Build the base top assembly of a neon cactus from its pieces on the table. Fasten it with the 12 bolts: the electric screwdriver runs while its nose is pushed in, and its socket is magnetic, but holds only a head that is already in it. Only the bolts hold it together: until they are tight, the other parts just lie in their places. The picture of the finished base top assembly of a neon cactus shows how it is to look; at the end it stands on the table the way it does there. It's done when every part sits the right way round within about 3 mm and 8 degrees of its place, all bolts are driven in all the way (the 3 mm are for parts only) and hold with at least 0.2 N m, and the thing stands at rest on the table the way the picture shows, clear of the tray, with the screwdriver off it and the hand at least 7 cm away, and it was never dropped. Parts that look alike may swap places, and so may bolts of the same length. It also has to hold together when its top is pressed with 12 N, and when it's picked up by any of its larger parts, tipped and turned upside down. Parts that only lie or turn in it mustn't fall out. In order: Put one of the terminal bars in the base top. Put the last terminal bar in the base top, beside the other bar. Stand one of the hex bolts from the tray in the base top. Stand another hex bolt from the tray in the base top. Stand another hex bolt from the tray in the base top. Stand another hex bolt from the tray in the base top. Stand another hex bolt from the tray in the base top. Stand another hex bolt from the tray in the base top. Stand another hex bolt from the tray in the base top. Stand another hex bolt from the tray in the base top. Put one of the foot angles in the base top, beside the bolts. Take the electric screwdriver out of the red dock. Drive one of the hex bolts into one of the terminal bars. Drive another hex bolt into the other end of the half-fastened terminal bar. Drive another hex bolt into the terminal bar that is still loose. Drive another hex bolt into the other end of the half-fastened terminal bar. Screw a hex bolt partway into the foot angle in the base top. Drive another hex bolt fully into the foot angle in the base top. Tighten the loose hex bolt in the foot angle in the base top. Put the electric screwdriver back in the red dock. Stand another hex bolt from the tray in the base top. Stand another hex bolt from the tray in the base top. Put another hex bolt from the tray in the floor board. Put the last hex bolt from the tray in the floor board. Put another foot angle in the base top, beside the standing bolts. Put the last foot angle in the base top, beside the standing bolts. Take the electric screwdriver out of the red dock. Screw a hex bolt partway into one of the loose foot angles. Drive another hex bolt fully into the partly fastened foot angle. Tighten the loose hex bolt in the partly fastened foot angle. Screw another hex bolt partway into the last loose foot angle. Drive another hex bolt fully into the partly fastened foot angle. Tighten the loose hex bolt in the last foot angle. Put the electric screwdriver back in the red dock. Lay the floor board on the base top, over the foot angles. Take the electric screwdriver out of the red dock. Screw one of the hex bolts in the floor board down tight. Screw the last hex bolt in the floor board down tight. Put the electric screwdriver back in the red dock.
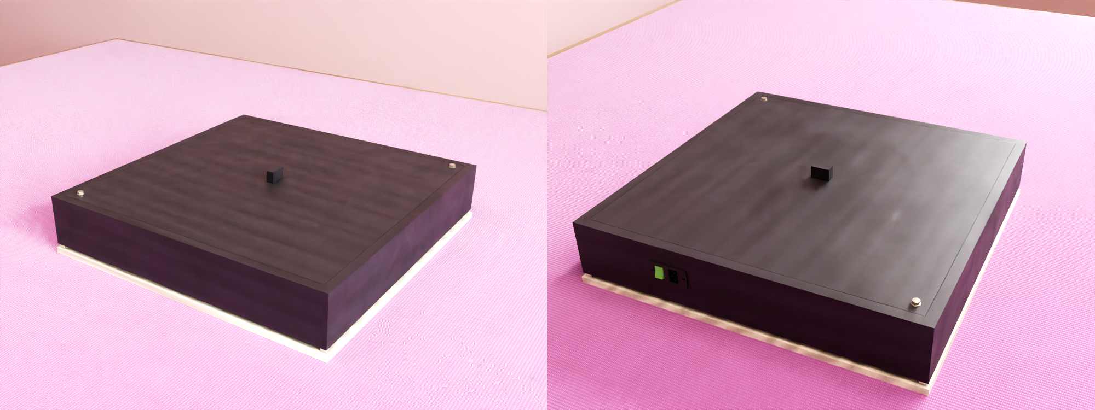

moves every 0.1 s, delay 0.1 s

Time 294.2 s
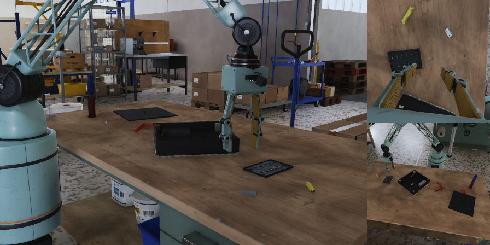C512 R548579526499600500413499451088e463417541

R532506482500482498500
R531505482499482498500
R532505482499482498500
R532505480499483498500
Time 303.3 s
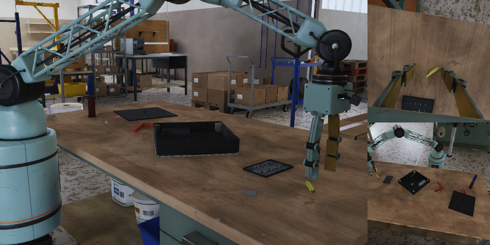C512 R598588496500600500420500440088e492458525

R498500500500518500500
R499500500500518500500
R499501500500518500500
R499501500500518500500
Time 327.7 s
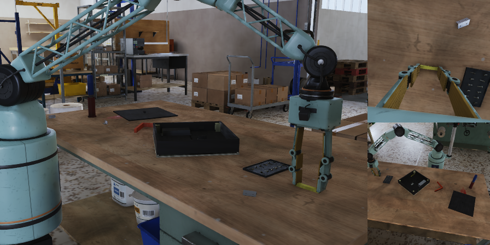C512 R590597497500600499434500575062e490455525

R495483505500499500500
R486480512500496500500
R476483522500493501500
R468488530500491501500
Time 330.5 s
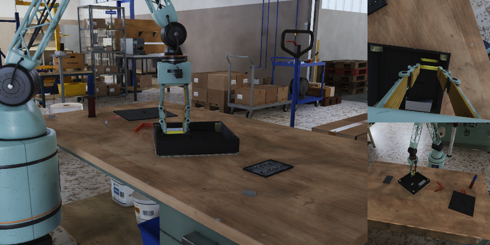C512 R490580588501600499401500488062e431394577

hold
R501500500
hold
hold
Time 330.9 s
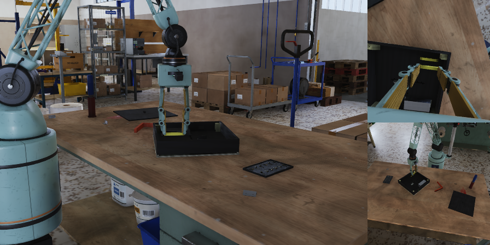C512 R490581588500600500401500487062e432394577

hold
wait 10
R500506500
R500513500
R501517500
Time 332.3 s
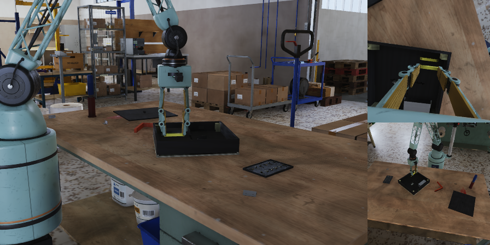C512 R490583588500600500401500487062e434395578

R500517500
R500515500
R500511500
hold
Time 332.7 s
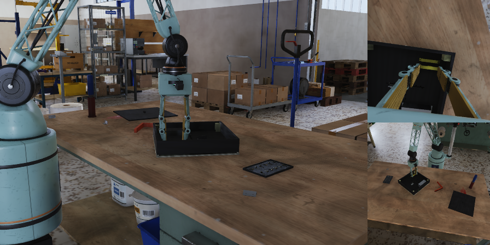C512 R490590588500600500401500487062e440399579

R500502500
hold
hold
hold
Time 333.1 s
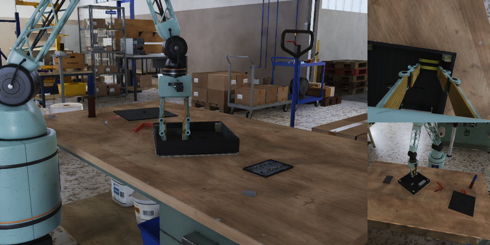C512 R490590588500600500401500487062e441399579

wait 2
R500502500
R500505500
R500506500
R500505500
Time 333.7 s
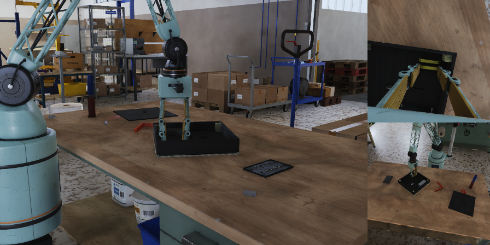C512 R490592588500600500401500487062e442400579

R500503500
hold
hold
hold
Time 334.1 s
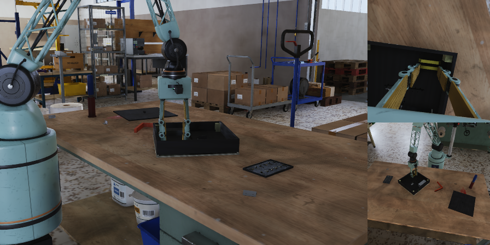C512 R490592588500600499401500488062e442400579

hold
hold
R500502501500500500514
R500502501500500500505
hold
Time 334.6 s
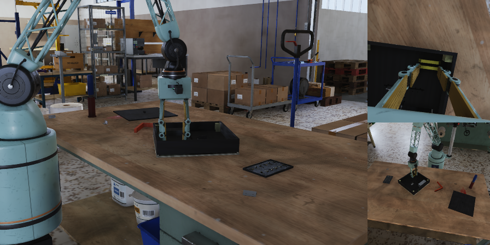C512 R490593588501600499401501488077e442400579

hold
hold
hold
hold
hold
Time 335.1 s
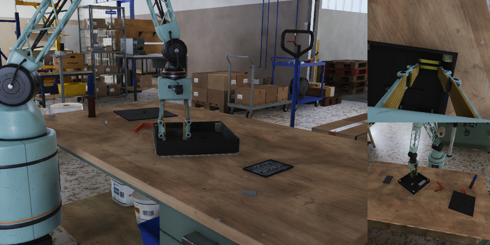C512 R490593588500600500401500488068e443401579

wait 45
R500494500
R500484500
R502472499
R506463496500499501500
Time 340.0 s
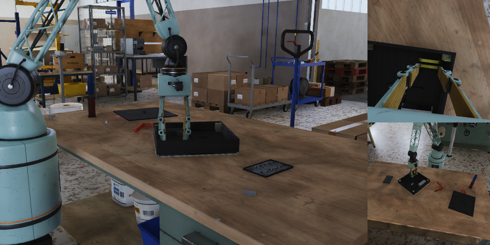C512 R490586588501600500401501488068e437397578

R516468489500497501460
R530483479500494501460
R541498471500493501460
R543502469500493500500
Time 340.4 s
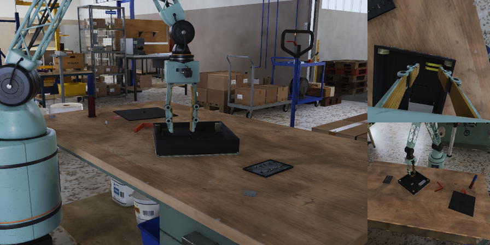C512 R501577580499600500402499480054e436396572

R543503470499492499460
R542502471499492498472
R543504470498493498500
R543503469498493498500
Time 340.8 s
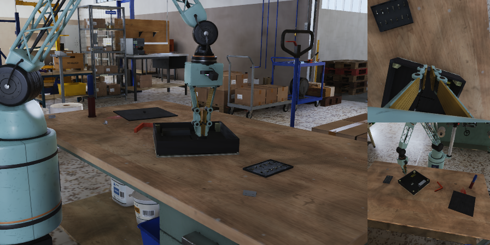C512 R520578567499600501405499469011e447402565

R544504470499492498500
R543503470499492498500
R544503471499492498500
R544504472499493498500
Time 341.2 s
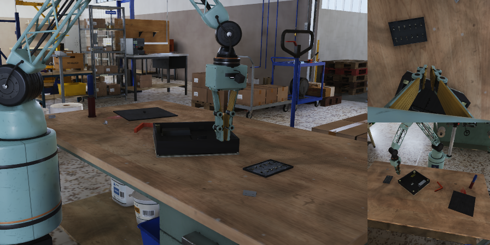C512 R538579555498600501409499458011e457410558

R543504471499493498500
R543503470498492498500
R544503470498492498500
R545504470499493498500
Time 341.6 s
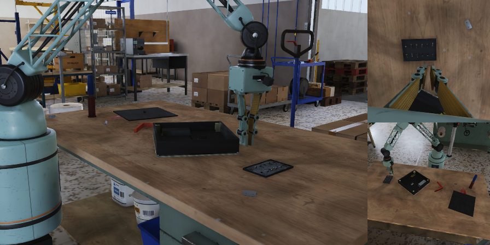C512 R557580542498600500415498448011e468420551

R543504470499493498500
R540503471499493497500
R535503475499494497500
R528503481499495498500
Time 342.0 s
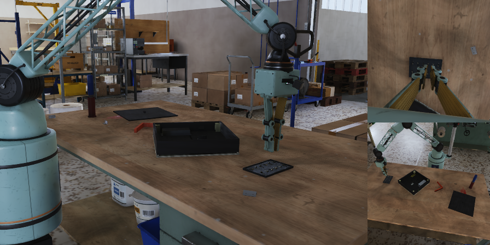C512 R574581530498600501420499440011e478432544

R519503487499496498500
R511502492
R505501496
R504501497
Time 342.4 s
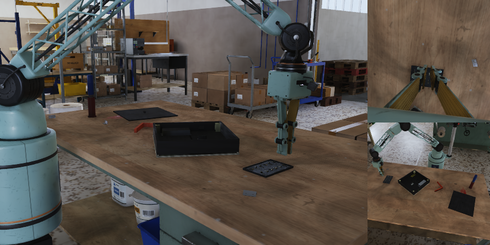C512 R580582526499600500423499437011e481436542

R503500498499499499500
R502500499
R501500500
hold
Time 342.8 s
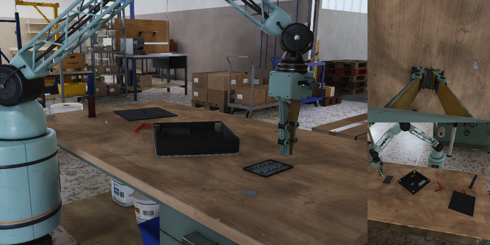C512 R580582525500600499423500436011e481436542

hold
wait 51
R498503505
R494508511
R490513519500499500500
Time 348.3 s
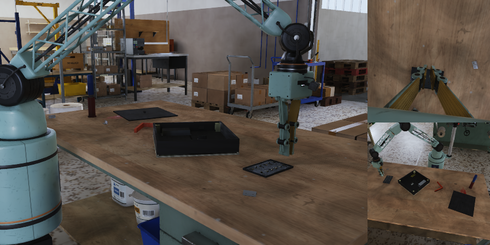C512 R580583527500600499423500436011e481436543

R486516524
R487515524
R490513520500499500500
R493509514
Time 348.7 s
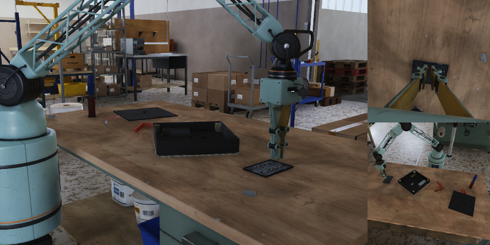C512 R575589537500600499424500435011e480434549

R495506508
R497502504
R498501502
hold
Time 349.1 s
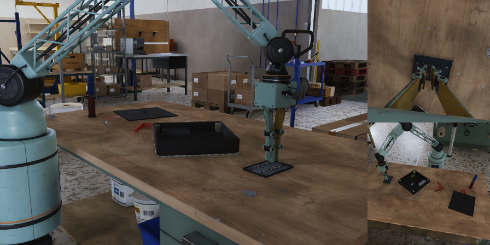C512 R573592540500600499424500435011e480434550

hold
hold
hold
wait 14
R496503505
